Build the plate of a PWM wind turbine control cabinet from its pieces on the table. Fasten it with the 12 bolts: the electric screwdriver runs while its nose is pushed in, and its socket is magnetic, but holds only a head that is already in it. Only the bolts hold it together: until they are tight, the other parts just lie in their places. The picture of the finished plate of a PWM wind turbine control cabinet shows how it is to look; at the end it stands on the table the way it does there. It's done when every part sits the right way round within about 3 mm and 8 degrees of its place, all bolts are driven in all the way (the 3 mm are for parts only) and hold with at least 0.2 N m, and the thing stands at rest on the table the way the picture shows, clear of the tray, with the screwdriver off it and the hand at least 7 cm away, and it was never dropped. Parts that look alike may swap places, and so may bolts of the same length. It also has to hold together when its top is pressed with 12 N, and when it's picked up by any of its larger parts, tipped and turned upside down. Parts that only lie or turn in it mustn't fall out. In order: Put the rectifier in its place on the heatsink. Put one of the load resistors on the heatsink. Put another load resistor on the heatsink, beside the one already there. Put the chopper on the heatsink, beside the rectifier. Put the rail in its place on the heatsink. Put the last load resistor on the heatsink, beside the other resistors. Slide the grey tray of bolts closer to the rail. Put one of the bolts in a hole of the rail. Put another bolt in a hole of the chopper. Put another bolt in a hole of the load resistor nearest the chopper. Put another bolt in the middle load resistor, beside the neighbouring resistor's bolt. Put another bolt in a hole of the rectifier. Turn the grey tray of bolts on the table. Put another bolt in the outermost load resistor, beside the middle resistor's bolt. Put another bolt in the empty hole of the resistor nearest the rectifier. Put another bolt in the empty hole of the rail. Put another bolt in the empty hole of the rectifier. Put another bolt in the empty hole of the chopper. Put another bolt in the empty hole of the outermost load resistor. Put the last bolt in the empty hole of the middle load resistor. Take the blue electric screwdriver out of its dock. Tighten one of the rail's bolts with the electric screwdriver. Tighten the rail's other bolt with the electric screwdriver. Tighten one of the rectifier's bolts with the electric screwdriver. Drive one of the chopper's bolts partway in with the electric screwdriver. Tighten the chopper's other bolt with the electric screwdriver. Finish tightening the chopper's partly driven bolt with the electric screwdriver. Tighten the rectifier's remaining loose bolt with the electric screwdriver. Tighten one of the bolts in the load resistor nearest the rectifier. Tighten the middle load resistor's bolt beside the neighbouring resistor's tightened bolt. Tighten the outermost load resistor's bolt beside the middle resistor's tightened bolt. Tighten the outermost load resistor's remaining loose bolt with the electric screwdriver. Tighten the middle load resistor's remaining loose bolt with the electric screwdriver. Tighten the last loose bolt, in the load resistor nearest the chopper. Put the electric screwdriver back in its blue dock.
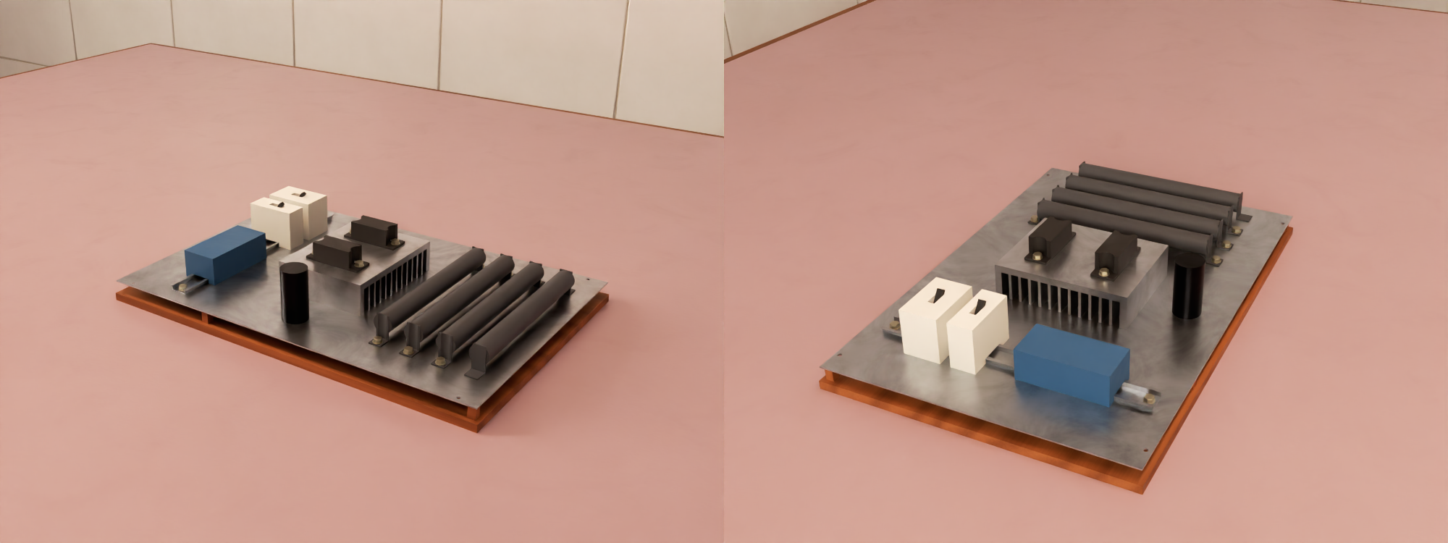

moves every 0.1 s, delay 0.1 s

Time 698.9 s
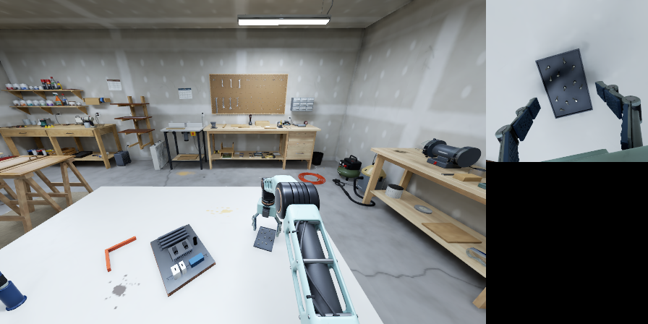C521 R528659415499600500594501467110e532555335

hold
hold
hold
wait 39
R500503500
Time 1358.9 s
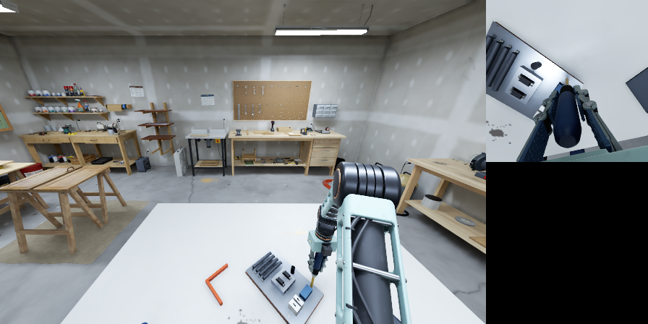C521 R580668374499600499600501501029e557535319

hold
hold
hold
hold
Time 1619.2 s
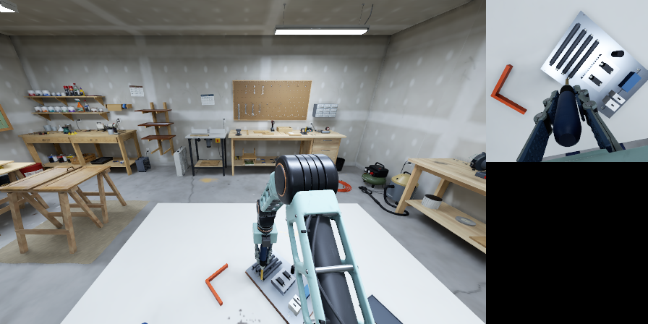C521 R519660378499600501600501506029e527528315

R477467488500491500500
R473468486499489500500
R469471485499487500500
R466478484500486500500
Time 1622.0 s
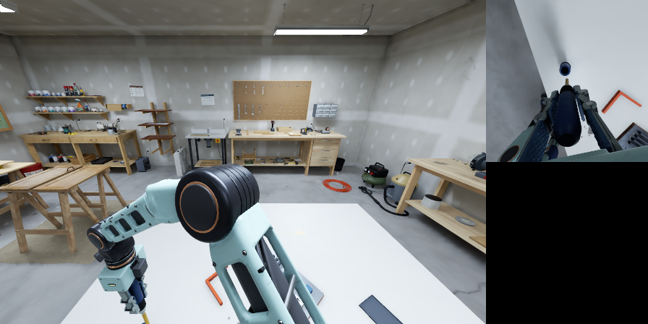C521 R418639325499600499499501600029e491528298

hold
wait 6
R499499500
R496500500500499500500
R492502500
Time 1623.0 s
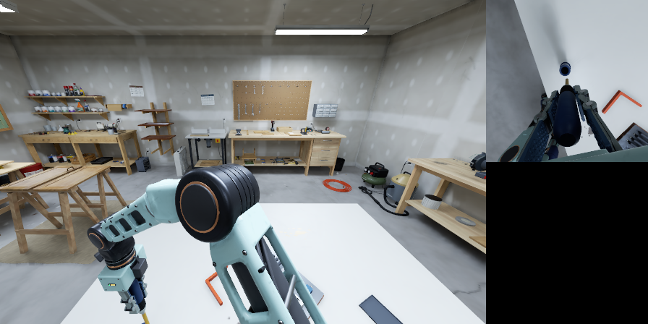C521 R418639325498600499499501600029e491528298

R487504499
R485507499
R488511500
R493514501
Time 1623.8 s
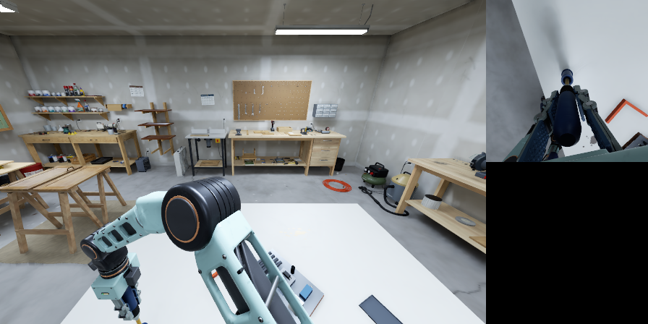C521 R411649325498600499499501600029e484535300

R500518500
R500519500
R500521500
R500522500
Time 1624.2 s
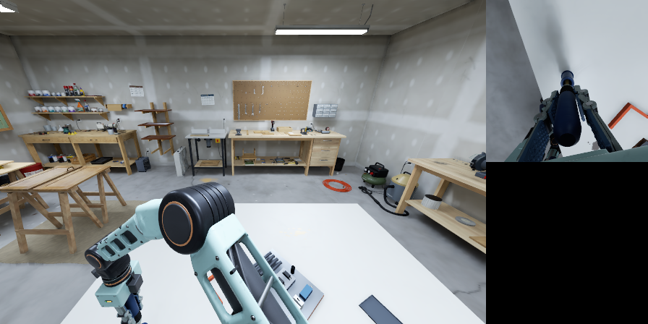C521 R411657325498600499499501600029e481539302

R500520500
R500517500
R500513499
R500508500
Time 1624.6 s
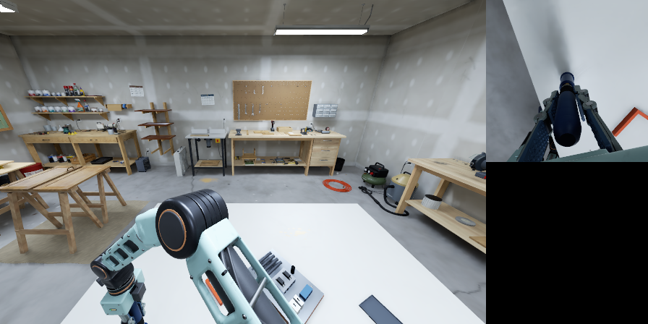C521 R411667325499600499499501600029e478544304

R501505500
R500502500
R500501500
hold
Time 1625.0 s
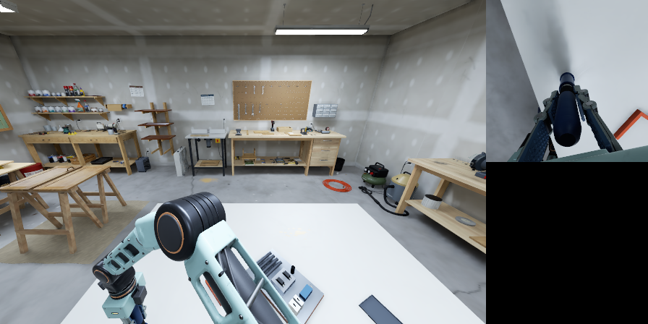C521 R411669325499600499498501600029e477545304

hold
hold
R499500500500500500531
hold
hold
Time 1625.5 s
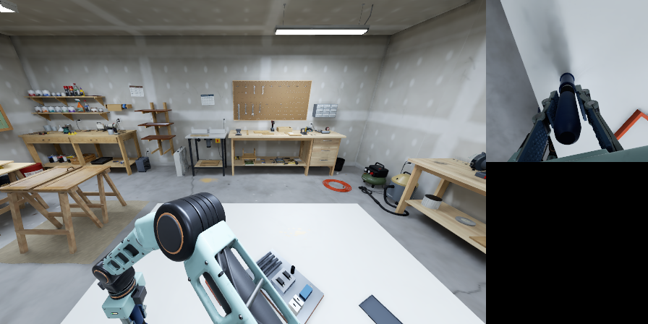C521 R411669325499600499498501600041e477545304

hold
hold
hold
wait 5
R500495500
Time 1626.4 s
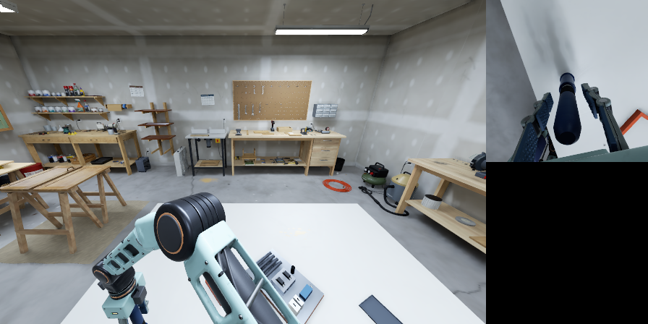C521 R411669325499600499499501600061e477545304

R500488500
R500478500
R501470500
R501464500
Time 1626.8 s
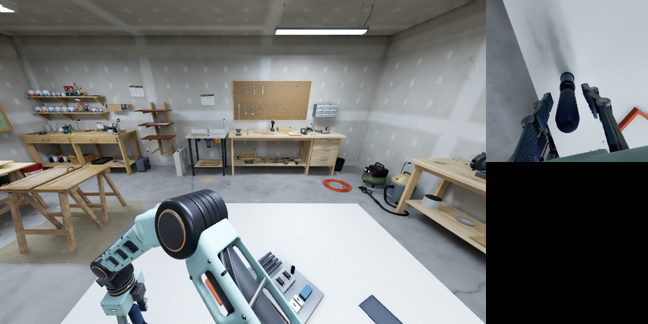C521 R411664325499600499499501600061e479542303

R500460500
R500459500
R500461500
R500463500
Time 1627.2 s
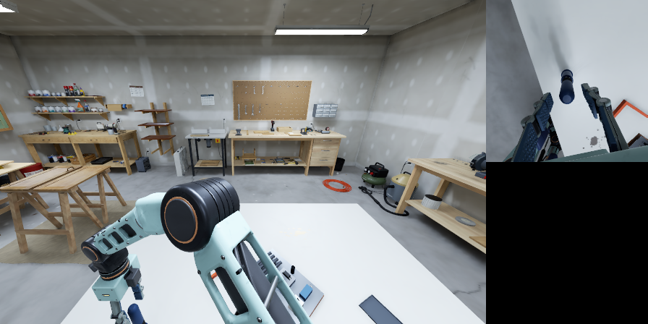C521 R411647325498600499499501600061e484534300

R500466500
R500475500
R500486500
R500494500
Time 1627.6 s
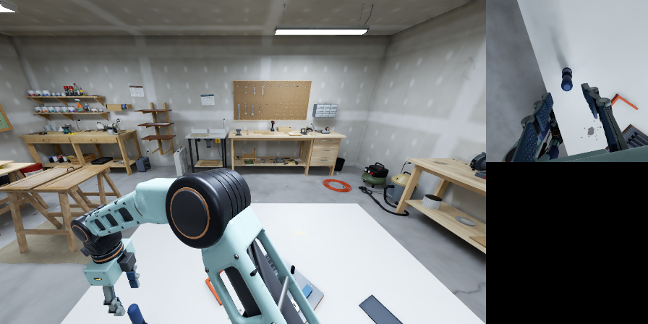C521 R411632325498600499499501600061e488529297

hold
hold
hold
hold
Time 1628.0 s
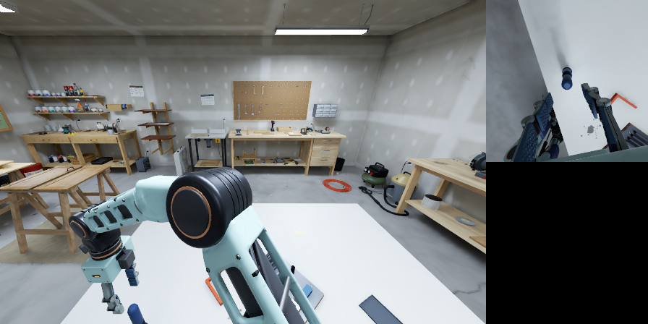C521 R411631325499600499499501600061e489529297

hold
hold
hold
hold
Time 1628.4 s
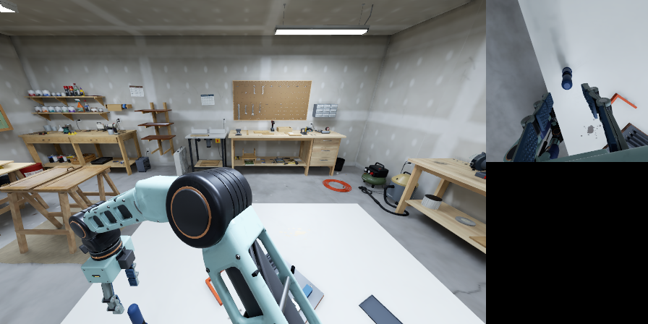C521 R411631325499600499499501600061e489529297

hold
hold
hold
hold
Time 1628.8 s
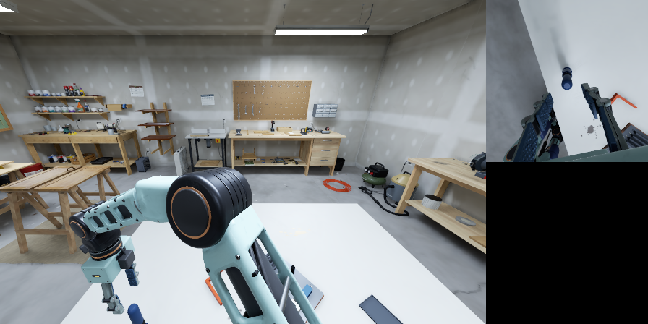C521 R411631325499600499499501600061e489529297

done
